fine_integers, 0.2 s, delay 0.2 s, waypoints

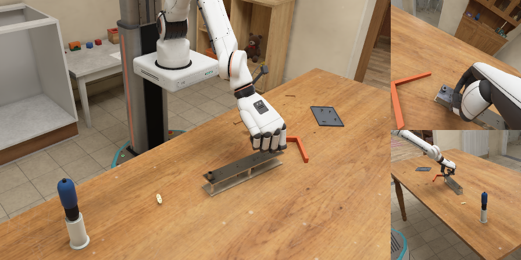R 740 -188 65, 2 15 -99, 99 -17 -1, 0, tips 25 57 155, 26 76 156, 9 62 97, -14 58 86, -30 57 78. Base. Camera 1223 -973 717, -60 58 -55, 69 73 1
74035,-18839,6478,-23223,-19518,-1627,0,2502,5662,15464,2636,7586,15633,924,6201,9710,-1407,5816,8601,-3026,5707,7792,0,0,0

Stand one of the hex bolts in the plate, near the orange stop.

74100,-17889,5833,-23229,-19469,-1630,0,2576,5965,15361,2637,7286,15534,930,6236,9340,-1406,5923,8344,-3025,5756,7645,-60,21,-2
